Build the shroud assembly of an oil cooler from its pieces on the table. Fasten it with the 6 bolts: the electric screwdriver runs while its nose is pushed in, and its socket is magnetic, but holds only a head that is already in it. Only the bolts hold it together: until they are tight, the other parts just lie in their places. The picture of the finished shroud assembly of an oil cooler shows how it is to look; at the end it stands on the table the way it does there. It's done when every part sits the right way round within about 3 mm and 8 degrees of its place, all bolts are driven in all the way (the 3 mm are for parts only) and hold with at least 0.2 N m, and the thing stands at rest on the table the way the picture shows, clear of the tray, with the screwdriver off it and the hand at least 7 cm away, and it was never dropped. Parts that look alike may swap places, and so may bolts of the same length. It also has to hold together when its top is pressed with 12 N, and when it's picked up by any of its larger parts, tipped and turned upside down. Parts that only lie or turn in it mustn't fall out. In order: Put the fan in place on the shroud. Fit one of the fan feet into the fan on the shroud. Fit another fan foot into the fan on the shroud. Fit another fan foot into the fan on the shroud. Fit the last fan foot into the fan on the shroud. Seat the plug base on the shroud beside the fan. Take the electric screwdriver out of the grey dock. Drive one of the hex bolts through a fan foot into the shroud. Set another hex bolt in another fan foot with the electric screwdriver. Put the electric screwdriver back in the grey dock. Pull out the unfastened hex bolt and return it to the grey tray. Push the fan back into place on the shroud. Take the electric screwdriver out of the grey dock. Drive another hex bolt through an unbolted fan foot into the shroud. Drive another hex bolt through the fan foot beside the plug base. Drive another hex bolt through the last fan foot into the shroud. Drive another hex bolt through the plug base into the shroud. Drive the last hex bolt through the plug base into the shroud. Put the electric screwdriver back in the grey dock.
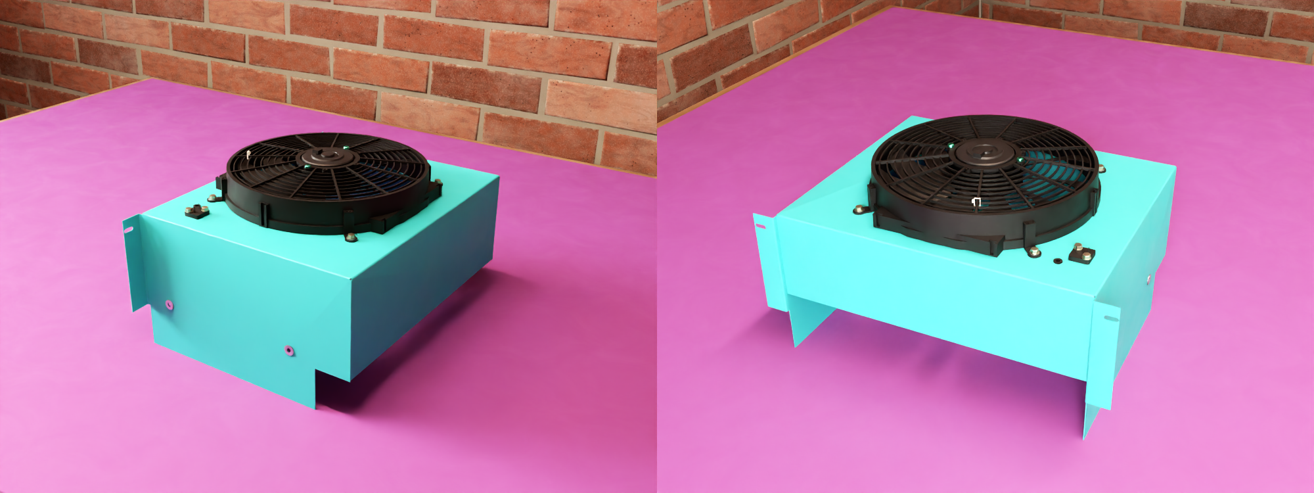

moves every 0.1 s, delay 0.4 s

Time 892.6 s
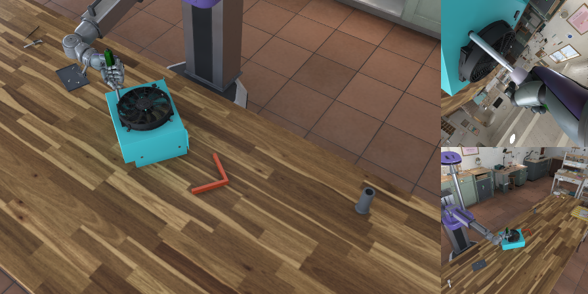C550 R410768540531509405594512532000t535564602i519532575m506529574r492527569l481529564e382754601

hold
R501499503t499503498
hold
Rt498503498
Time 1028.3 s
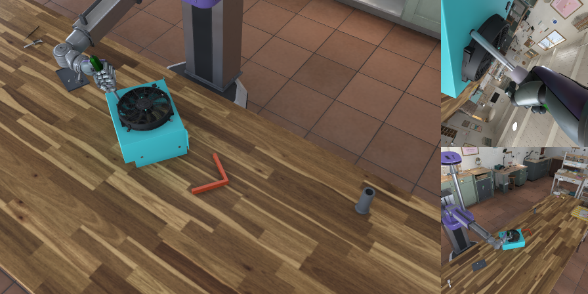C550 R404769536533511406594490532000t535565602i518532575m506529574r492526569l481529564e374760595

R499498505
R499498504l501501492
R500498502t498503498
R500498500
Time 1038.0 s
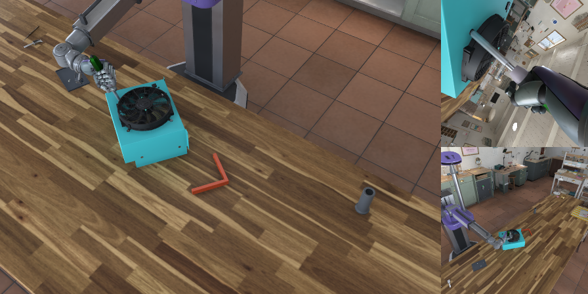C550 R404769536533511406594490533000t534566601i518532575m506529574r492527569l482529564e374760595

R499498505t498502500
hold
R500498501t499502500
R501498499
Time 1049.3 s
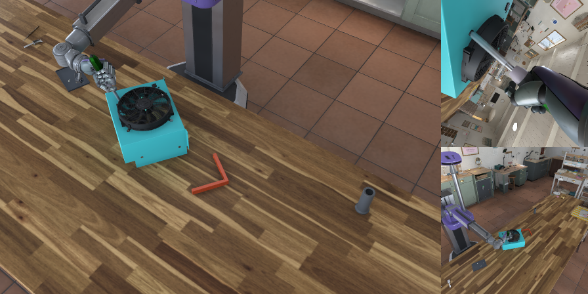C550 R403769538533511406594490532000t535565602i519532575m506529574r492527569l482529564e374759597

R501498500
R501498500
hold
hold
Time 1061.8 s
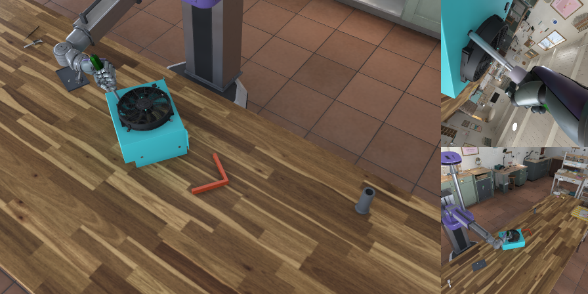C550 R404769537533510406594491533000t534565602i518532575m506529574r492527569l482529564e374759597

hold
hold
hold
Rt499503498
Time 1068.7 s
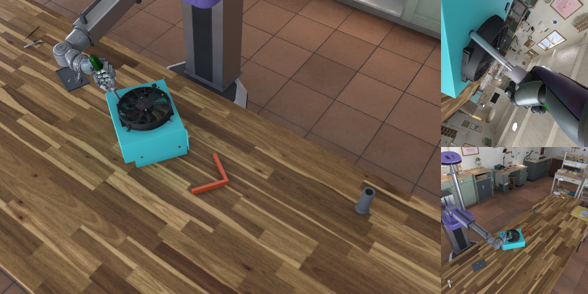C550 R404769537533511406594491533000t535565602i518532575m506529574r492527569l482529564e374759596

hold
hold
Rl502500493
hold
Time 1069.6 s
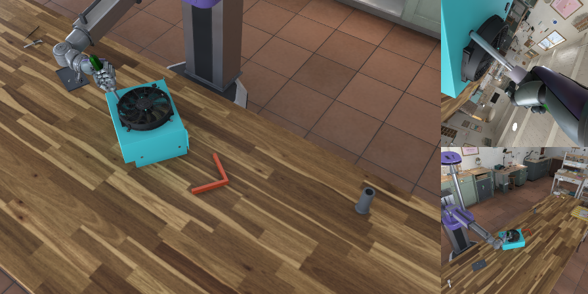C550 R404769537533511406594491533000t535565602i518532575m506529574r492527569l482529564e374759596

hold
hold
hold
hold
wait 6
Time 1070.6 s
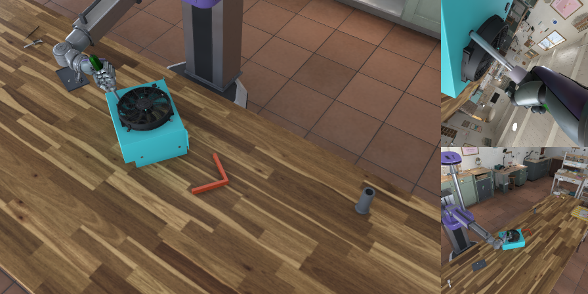C550 R404769537533511406594491533000t535565602i518532575m506529574r492527569l482529564e374759596

hold
hold
hold
hold
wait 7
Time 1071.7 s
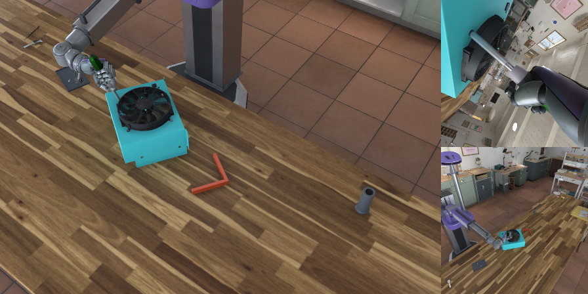C550 R404769537533511406594491533000t535565602i518532575m506529574r492527569l482529564e374759596

hold
Rt499503498
hold
hold
hold
hold
hold
hold
Rt499502499
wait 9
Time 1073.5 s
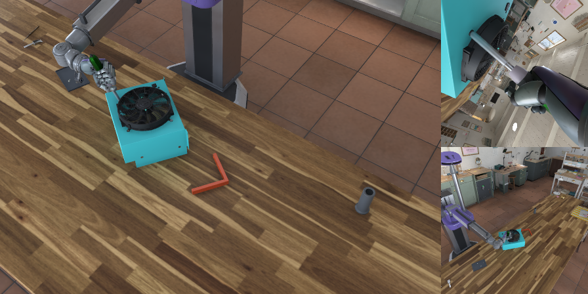C550 R404769537533511406594491533000t535565601i518532575m506529574r492527569l482529564e374759596

hold
hold
hold
hold
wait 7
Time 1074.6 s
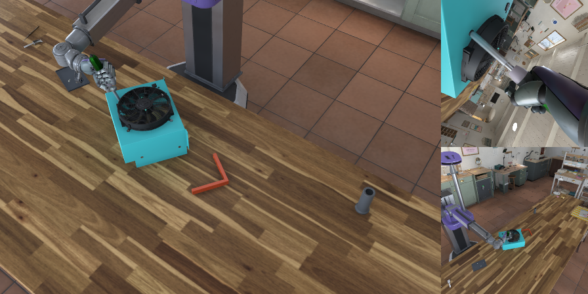C550 R404769537533511406594491533000t535565601i518532575m506529574r492527569l482529564e374759596

hold
hold
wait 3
Rl502499493
hold
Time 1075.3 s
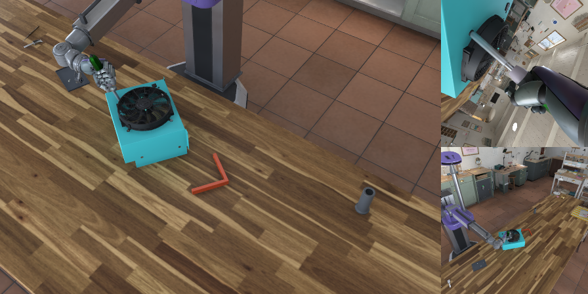C550 R404769537533511406594491533000t535565601i518532575m506529574r492527569l482529564e374759596

hold
hold
Rl502500493
hold
Rt498501500
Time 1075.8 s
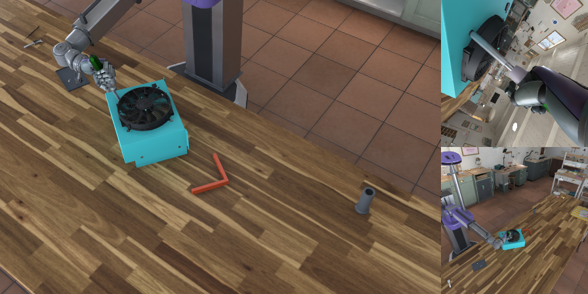C550 R403769537534511406594491533000t535565601i518532575m506529574r492527569l482528564e374759596

hold
hold
Rt499502499
Rl502501493
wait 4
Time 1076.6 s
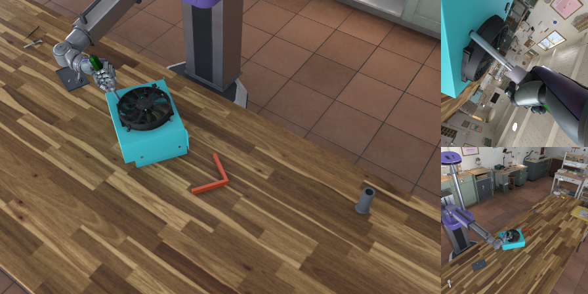C550 R404769537533511406594491533000t535565602i518532575m506529574r492527569l482529564e374759596

hold
Rt499503498
hold
hold
hold
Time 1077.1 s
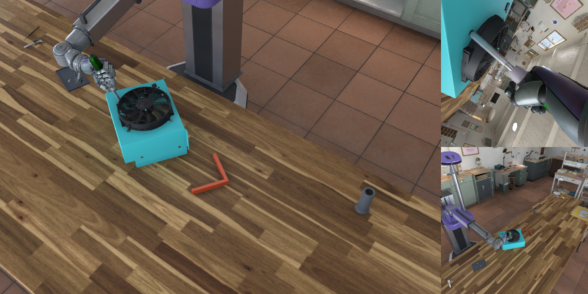C550 R404769537533511406594491533000t535565602i518532575m506529574r492527569l482529564e374759596

hold
hold
hold
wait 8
R500497501
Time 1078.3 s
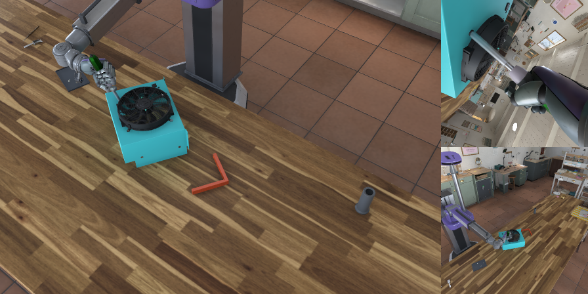C550 R404769537533511406594491533000t535565602i518532575m506529574r492527569l482529564e374759596

hold
hold
hold
hold
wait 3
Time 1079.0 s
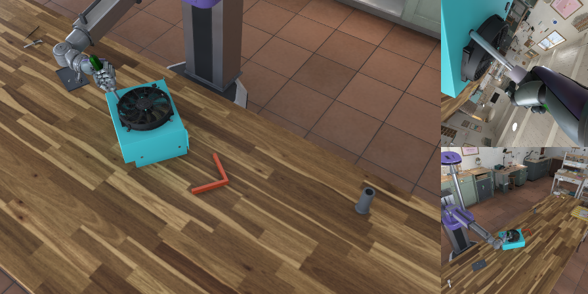C550 R404769537533510406594491533000t535565602i518532575m506529574r492527569l482529564e374759596

hold
R499498501502502500500
R496499501503509501500
R494499500504516501500
R493499500505519502500
R493500500505519502500
R492500501505520502500l501501492
R492499502505520501500
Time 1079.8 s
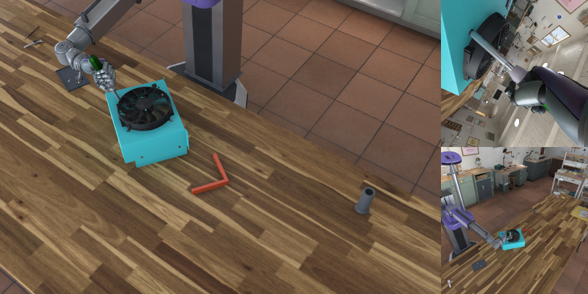C550 R402769537523513403597491522000t535565601i518532575m506529574r492527569l482529564e376758600

R492499503505520501500
R493499503504515501500
R499498502501503500500
R504497501499491499500
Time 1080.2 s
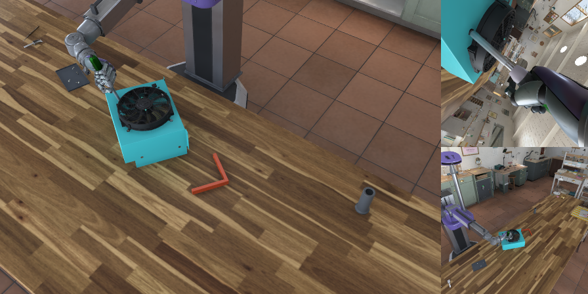C550 R398770536496519402600492494000t535565601i518532575m506529574r492527569l482529564e385756608

R506497501498485498500l501500492
R506496501497484498500
R506496502497484498500
R506496502497483498500l501500493
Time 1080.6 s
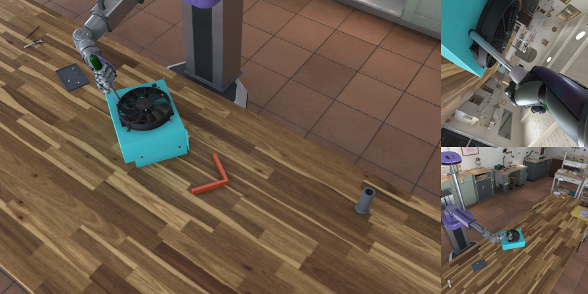C550 R397771536490521403599493488000t535565601i518532575m506529574r492527569l482529564e387755610

R506496502497483498500
R506496503497483498500
R506496503497483498500
R506496503497483498500t499503499
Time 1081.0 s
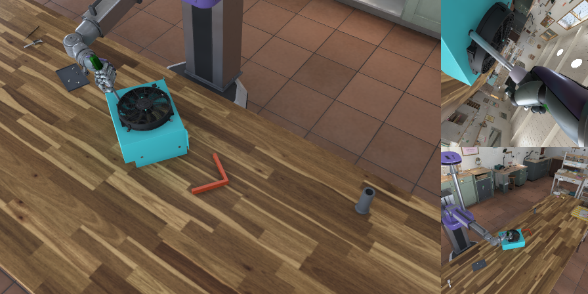C550 R400770536513515402599491512000t535565601i518532575m506529574r492527569l481529564e379757603

R506496504498483498500
R505496504498486499500l501499493
R501497501500496500500
R498498500503506501500
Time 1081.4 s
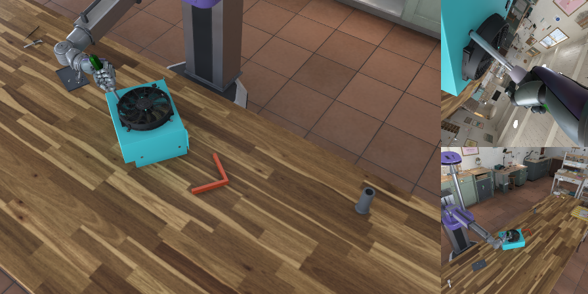C550 R404769537536509407593491535000t535565602i518532575m506529574r492527569l481529564e373760595

R496499500504511501500
R496498500503510501500
R497498501502506500500
hold
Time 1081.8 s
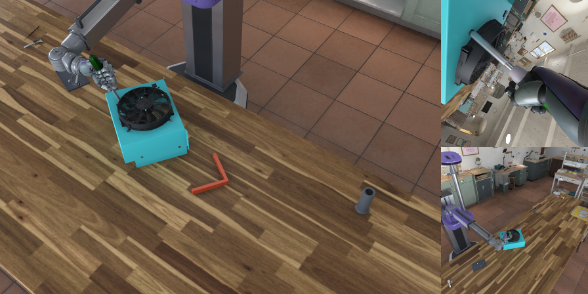C550 R405769538542508410591491541000t536565602i519532575m506529574r492527569l482529564e371760593

hold
hold
hold
Rl501500492
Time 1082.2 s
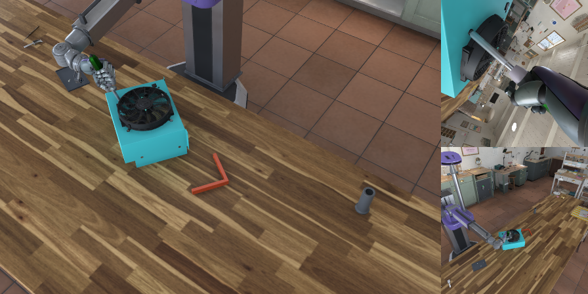C550 R403769537534510406594490533000t536565602i519532575m506529574r492527569l482529564e373759596

Rt498502498
hold
hold
hold
hold
hold
hold
Rt499502500
hold
hold
hold
hold
hold
Rt499503498
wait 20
Rt498503498
hold
hold
hold
hold
hold
hold
hold
Rl501501492
hold
hold
hold
hold
Rt499502499
Rl501500492
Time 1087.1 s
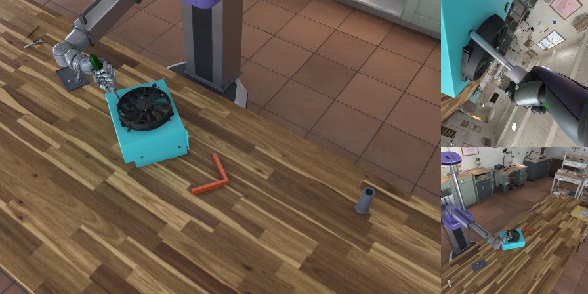C550 R403769537534510406594490533000t535565602i519532575m506529574r492527569l481529564e373759596

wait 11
Rl502499493
hold
hold
R501498501
R501498499
R501498499l501500493
R501498499
hold
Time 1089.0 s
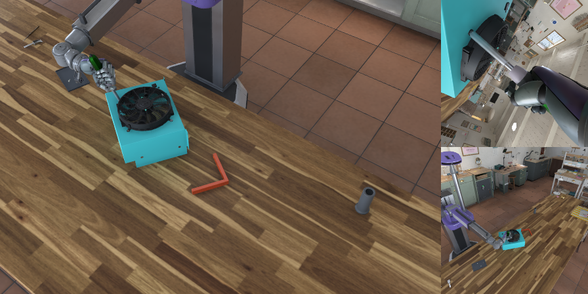C550 R403769537534510406594490533000t535565602i519532575m506529574r492527569l482528564e373759596

R500498501
R499498503
R499498505
R499498506l501501492
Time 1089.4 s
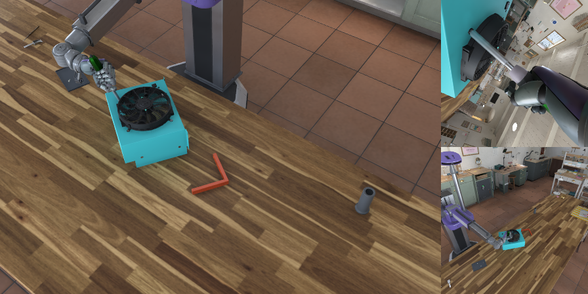C550 R404769536534511406594490533000t535565602i519532575m506529574r492527569l482528564e374759595

R499499505
hold
R500498501
R501498499
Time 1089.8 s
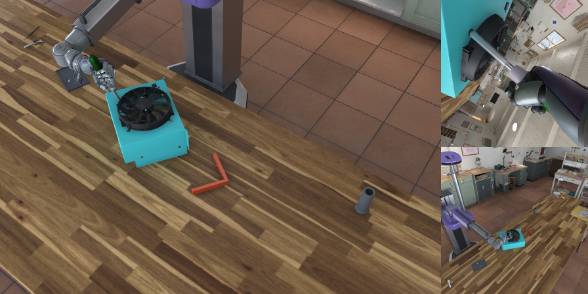C550 R403769537534510406594490533000t535565602i519532575m506529574r492527569l482528564e373759597

R502498498t499502499
R502498498
R501498498
hold
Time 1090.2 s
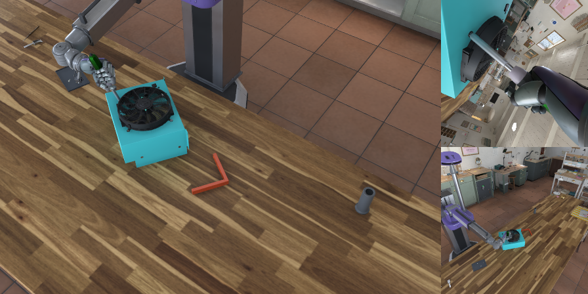C550 R403769538534510406594490533000t535565602i519532575m506529574r492527569l481529564e373759596

R500498501l501500493
R499498504
R499498505
R499498505
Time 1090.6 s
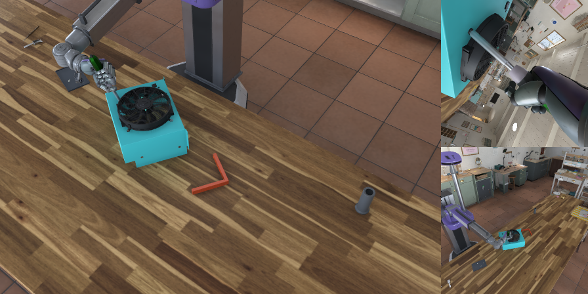C550 R404769536534511407594490533000t535565602i519532575m506529574r492527569l482529564e374759595

R498498505
hold
R500498501
R501498499
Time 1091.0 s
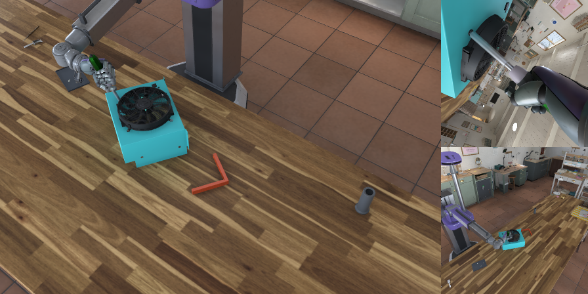C550 R403769537534510406594490533000t535565602i519532575m506529574r492527569l481529564e373759596

R501498497
R502499497
R502498498
R501498500
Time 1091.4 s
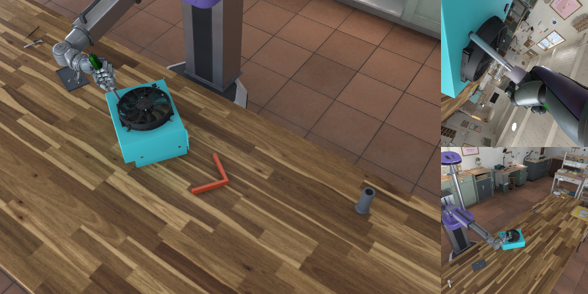C550 R403769538534510406594490533000t535565602i519532575m506529574r492527569l481529564e373759596

R500498501
R499498503
R499498505
R499498506
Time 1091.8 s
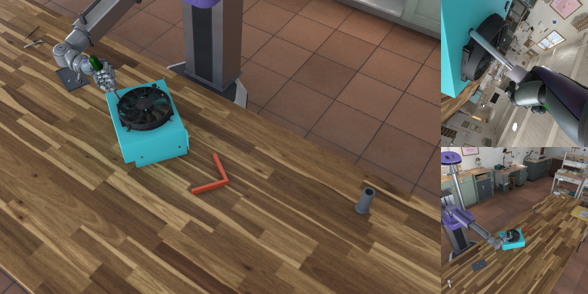C550 R404769536534511407594490533000t535565602i519532575m506529574r492527569l481529564e374759595

R499498505
hold
R500498501
R501499499l502499493
